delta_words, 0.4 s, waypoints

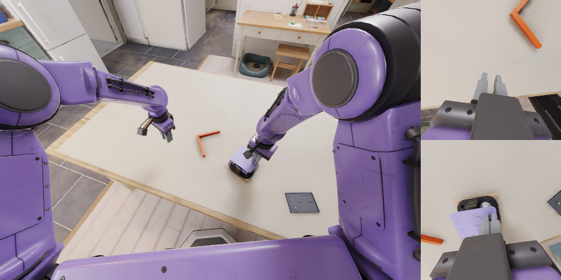R 195 575 320, 0 100 0, 76 0 -65, 5. L -188 528 403, -1 100 0, 76 0 -65, 18. Base. Camera 652, 0 80 59, 100 0 0

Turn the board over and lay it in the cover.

R right 1 down 7 tipaway 0 close 5 B500500500
